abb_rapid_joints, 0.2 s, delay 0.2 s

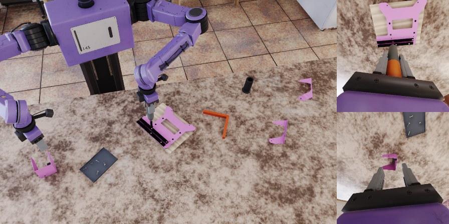R joints 119 73 63 108 63 106 -111, 471 -359 982, 1 0 -100, 94 35 0, 50. L joints 102 36 78 104 68 100 131, 477 99 962, 1 0 -100, 100 9 1, 30. Torso joints 743. Base. Camera 1151 -114 1932, -52 23 -82, 41 91 0
T_ROB_R: MoveAbsJ [118.8,73.0,62.5,108.2,63.5,106.4,-111.1], vmax, fine, tool0;
T_ROB_R: g_MoveTo 50.0;
T_ROB_L: MoveAbsJ [102.3,36.2,78.0,104.4,68.0,99.8,131.3], vmax, fine, tool0;
T_ROB_L: g_MoveTo 30.0;
Set_torso [743.4];
Set_base [0.0,0.0,0.0];

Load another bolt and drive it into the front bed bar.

T_ROB_R: MoveAbsJ [118.8,73.1,62.5,108.3,63.5,106.4,-111.1], vmax, fine, tool0;
T_ROB_L: MoveAbsJ [102.4,36.3,78.0,105.1,67.8,99.8,131.9], vmax, fine, tool0;
T_ROB_L: g_MoveTo 20.1;
